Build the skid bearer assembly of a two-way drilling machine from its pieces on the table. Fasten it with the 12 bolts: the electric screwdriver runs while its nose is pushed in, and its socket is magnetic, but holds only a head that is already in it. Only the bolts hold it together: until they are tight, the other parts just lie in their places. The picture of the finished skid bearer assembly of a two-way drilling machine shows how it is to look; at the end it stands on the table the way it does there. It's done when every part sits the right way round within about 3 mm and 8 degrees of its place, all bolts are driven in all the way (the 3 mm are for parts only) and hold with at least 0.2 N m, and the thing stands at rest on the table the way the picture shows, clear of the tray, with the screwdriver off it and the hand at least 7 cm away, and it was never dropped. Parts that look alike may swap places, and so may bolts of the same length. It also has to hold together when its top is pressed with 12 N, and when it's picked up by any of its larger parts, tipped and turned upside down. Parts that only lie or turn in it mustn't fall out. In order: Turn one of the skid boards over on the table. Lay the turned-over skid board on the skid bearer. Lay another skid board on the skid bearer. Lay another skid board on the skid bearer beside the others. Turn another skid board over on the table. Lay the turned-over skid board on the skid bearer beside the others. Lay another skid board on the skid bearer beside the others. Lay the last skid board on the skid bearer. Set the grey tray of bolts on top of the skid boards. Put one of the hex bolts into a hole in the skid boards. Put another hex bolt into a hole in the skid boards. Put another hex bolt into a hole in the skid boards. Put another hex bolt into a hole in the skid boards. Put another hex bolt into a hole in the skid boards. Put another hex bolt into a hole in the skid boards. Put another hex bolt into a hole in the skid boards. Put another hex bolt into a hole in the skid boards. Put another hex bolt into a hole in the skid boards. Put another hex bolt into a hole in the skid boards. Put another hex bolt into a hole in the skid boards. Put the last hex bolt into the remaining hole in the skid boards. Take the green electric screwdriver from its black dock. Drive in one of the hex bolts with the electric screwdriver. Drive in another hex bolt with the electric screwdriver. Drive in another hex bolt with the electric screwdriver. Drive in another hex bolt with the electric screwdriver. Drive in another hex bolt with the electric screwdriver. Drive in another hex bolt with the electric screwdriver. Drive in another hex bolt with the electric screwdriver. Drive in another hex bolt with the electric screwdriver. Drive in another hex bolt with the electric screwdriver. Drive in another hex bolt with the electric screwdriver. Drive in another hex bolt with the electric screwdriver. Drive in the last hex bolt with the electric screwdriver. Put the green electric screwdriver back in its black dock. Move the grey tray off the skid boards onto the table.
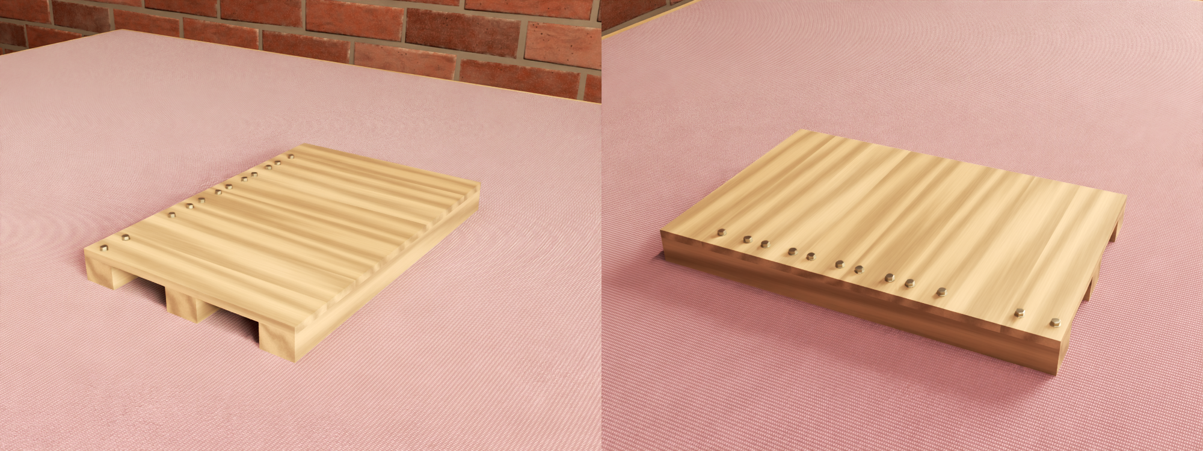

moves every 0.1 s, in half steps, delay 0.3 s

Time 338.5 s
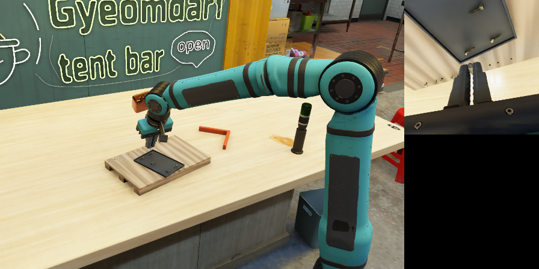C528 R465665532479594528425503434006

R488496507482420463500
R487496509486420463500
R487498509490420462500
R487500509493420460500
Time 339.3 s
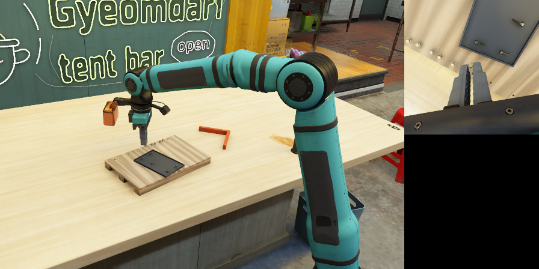C528 R460665535510599503508502400006

R486504511515428465500
R486510511515436471500
R491514508513454479500
R494514505508468488500
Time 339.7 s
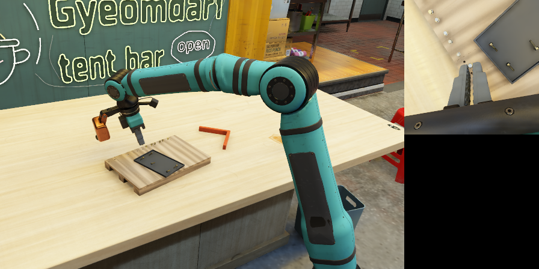C528 R457666536529594520554501416006

R499512502
R500508500502492499500
hold
hold
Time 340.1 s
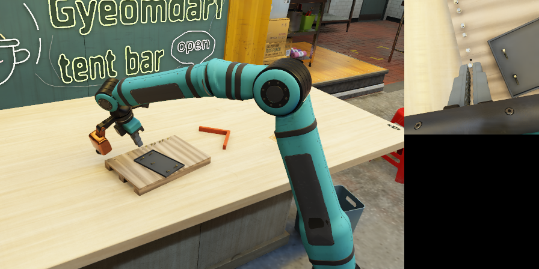C528 R455668537531590530569500427006

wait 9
R506498502
R508500502
R511502505
R513502506
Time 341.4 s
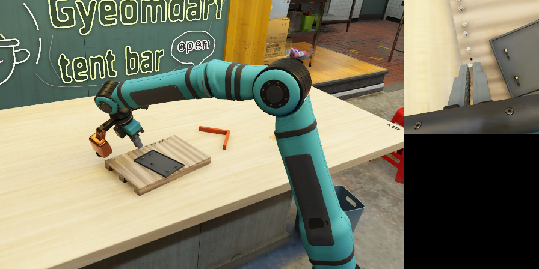C528 R455669537531590531569501428006

R511504505
R510504503
R506506502
R502504499
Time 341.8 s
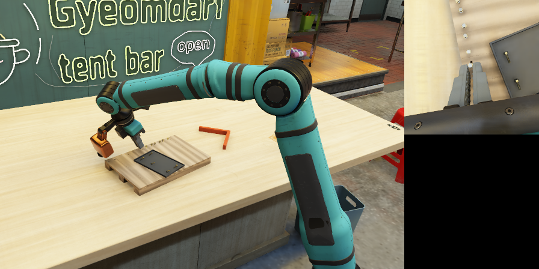C528 R457670538531590531569501428006

R502504499
hold
R502500501
hold
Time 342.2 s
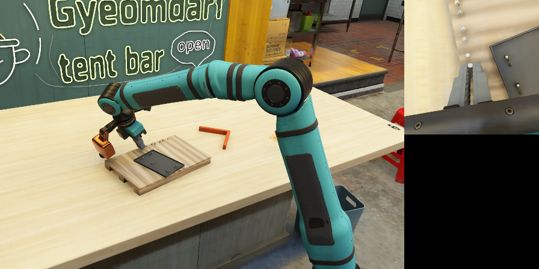C528 R457671538531590531569501428006

R502500501
hold
R502500499
R502500499
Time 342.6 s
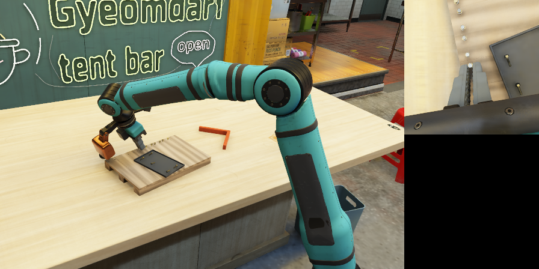C528 R457672539531590531569501428006

R502502499
R502502499
R502502501
R502502501
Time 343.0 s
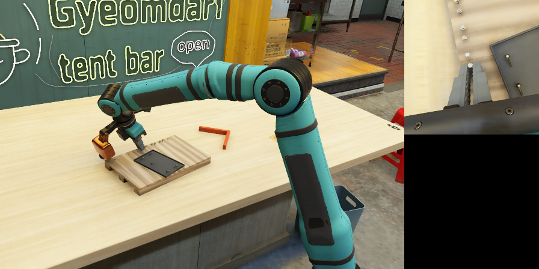C528 R457672538531590531569501428006

hold
hold
hold
hold
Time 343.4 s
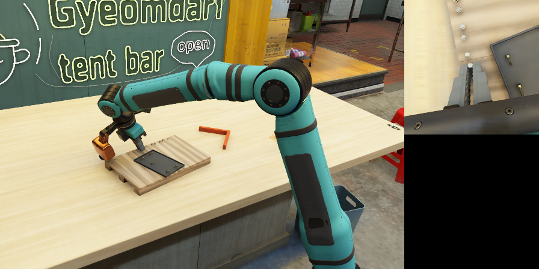C528 R457673538531590531569501428006

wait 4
R504498501500500500515
R504498501500500500508
hold
hold
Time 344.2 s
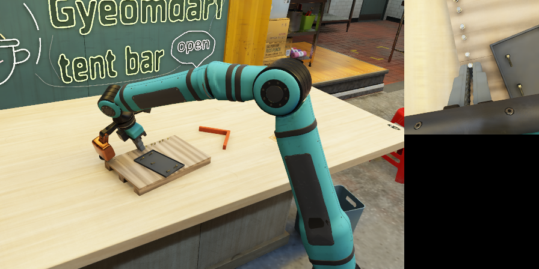C528 R457673538531590531569501428008

hold
hold
hold
hold
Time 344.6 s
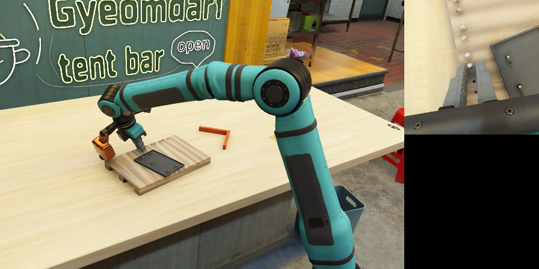C528 R457673539531590531569500428014

hold
hold
hold
hold
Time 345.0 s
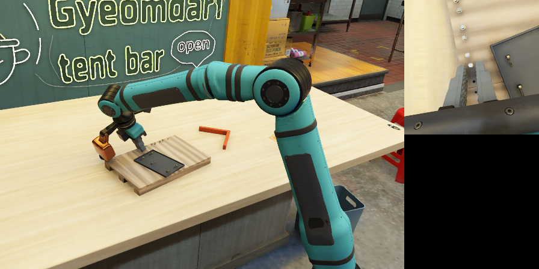C528 R457673539531590531569500428014

hold
hold
hold
hold
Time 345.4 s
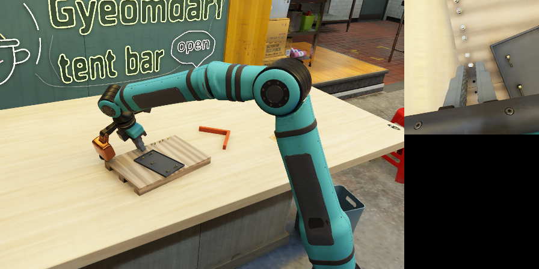C528 R457673539531590531569500428014

hold
hold
hold
hold
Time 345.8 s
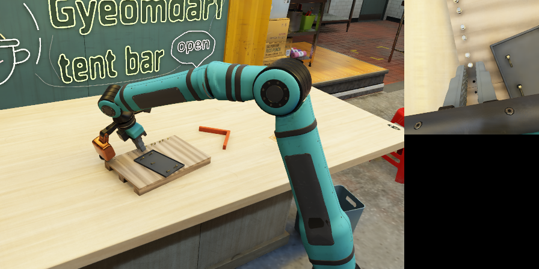C528 R457673539531590531569500428014

hold
hold
hold
hold
